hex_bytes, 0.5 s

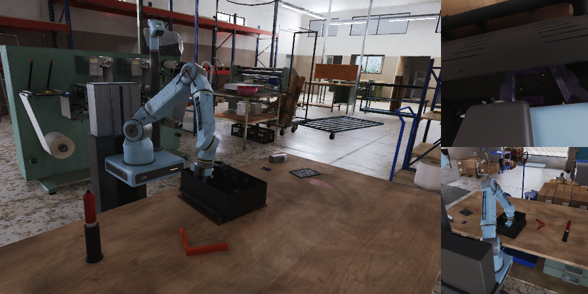R -54 500 1111, -8 99 -7, -65 0 76, 49. Base. Camera 559, 1 28 96, 100 -4 0

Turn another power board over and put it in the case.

811801837800800800595800800800
